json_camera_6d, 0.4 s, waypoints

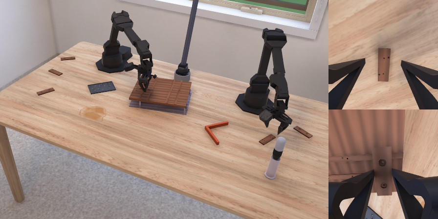R -103 -112 1817, -6 80 59, -19 58 -79, 29. L 531 98 1653, -2 79 61, 59 50 -63, 66. Camera 1085, 4 -81 -59
{"right": {"position": [-0.103, -0.112, 1.817], "rotation": [0.980, 0.157, -0.119, -0.189, 0.577, -0.795], "gripper": 0.029}, "left": {"position": [0.531, 0.098, 1.653], "rotation": [0.805, -0.347, 0.481, 0.593, 0.499, -0.632], "gripper": 0.066}}

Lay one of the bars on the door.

{"right": {"position": [-0.103, -0.110, 1.818], "rotation": [0.980, 0.157, -0.119, -0.189, 0.577, -0.795], "gripper": 0.019}, "left": {"position": [0.531, 0.097, 1.653], "rotation": [0.805, -0.348, 0.481, 0.593, 0.499, -0.632], "gripper": 0.066}}
